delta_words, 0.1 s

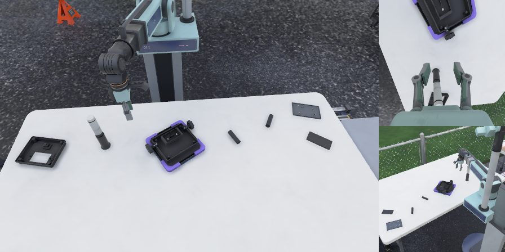R -253 710 618, 7 99 -12, 18 -13 -98, 53. Base. Camera 949, 0 79 61, 100 0 0

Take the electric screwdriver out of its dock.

R left 68 up 14 near 6 tipaway 2 cw 9 tipleft 1 open 1
